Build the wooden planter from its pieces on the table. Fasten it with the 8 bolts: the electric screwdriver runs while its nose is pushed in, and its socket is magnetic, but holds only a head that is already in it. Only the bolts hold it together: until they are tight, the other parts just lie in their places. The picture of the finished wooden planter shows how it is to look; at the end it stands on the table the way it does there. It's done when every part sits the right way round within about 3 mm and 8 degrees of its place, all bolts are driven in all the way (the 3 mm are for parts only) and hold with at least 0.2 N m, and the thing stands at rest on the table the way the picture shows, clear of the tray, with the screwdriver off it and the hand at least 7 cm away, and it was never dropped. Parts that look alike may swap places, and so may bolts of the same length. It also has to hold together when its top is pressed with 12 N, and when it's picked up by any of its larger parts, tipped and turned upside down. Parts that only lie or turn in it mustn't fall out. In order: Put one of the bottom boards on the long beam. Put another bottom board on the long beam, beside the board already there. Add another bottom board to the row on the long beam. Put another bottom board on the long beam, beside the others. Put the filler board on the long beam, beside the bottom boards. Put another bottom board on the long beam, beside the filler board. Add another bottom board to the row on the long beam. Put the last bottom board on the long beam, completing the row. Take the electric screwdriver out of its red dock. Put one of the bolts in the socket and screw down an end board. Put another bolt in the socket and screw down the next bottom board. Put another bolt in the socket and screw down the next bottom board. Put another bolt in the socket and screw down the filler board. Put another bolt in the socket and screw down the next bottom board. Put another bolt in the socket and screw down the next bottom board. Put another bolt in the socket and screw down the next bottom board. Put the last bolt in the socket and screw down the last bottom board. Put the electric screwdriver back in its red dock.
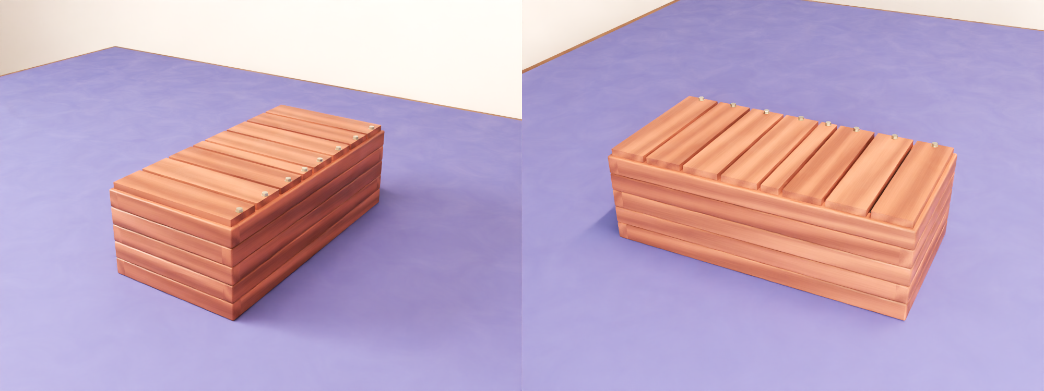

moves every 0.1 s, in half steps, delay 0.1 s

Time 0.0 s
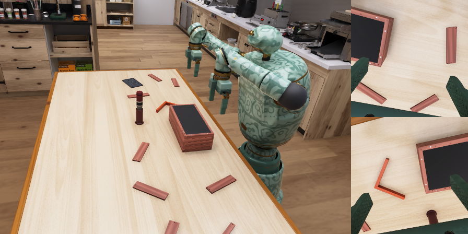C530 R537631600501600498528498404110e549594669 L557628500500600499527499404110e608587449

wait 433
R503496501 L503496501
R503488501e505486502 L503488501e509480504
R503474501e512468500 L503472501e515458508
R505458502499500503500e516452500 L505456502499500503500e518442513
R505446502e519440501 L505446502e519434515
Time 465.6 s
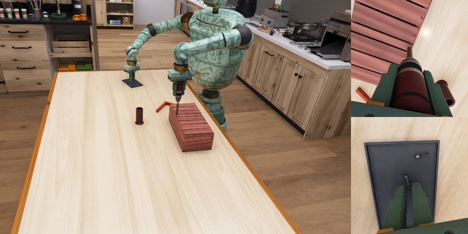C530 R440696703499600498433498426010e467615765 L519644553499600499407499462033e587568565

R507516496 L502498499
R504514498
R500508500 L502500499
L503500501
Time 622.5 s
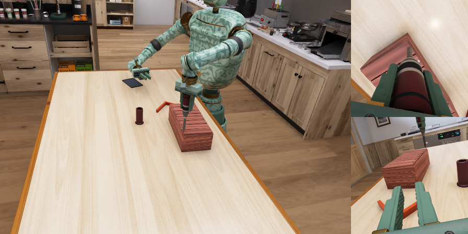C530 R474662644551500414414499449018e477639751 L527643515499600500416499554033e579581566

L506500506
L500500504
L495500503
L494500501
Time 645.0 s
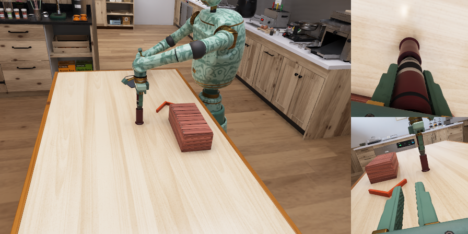C530 R462662689516500401401499484018e505639787 L468671571500600501473499596033e536590572

hold
hold
hold
L503502501500500500526
hold
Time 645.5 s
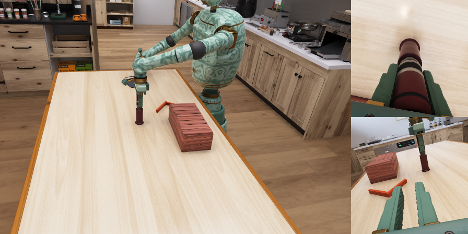C530 R462662689516500401401499484018e505639787 L468671571499600501473499596039e536590572

hold
hold
L501496502500500500505
L501480502
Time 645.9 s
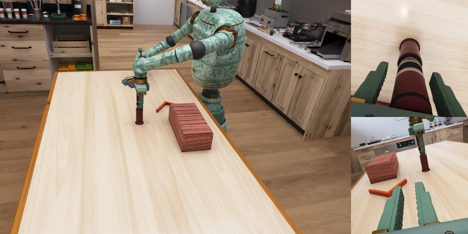C530 R462662689516500401401499484018e505639787 L468672571499600501473499596064e536591572

L501458502500500500509
L500434500
L500414500500500500507
L502404499
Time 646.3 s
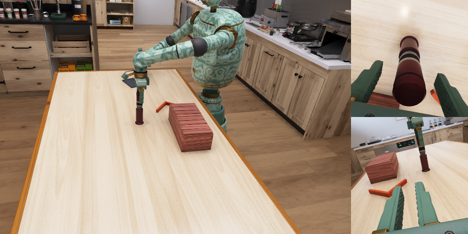C530 R462662689516500401401499484018e505639787 L468659571499600501473499596080e538583571

L502408499
L500424500
L499446503
L501470502
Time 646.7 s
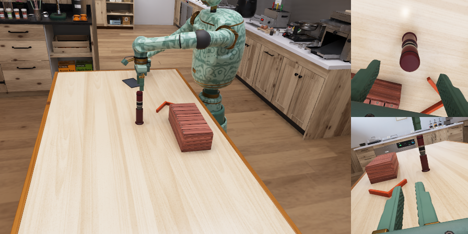C530 R462662689516500401401499484018e505639787 L468644571499600501473499596080e540577570

hold
hold
L500500500
L500498500
hold
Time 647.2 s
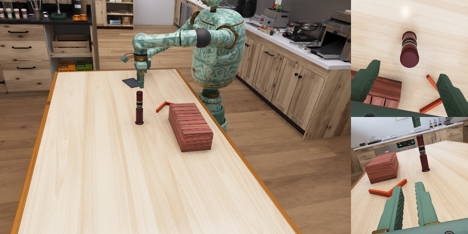C530 R462662689516500401401499484018e505639787 L468641571499600501473499596080e540575571

hold
hold
hold
hold
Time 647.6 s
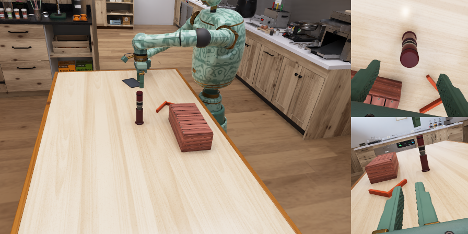C530 R462662689516500401401499484018e505639787 L468641571499600501473499596080e540575571

hold
hold
hold
hold
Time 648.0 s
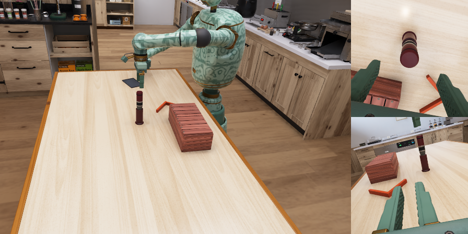C530 R462662689516500401401499484018e505639787 L468641571499600501473499596080e540575571

done
